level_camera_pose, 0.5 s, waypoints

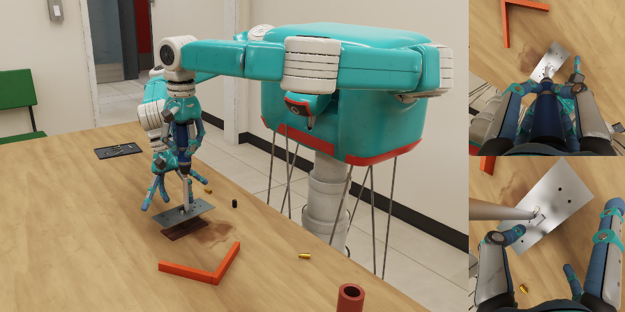R -138 503 933, 25 94 -23, -68 34 65, 86, tips 0 -50 123, 96 0 109, 0 49 123, -96 0 109. L -111 350 878, 0 100 0, -84 0 -54, 23, tips 0 17 121, 18 0 122, 0 -20 122, -19 0 122. Base. Camera 1315, 0 38 92, 100 -1 0
R465626483525594477432534565086t500500500i500500500m500500500r500500500 L472587469500600500416500446023t500500500i500500500m500500500r500500500 B500500500

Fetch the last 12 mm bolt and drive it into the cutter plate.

Rr501500500 L472589469500600500416500446008t500472480i463507468m498536471r540506466
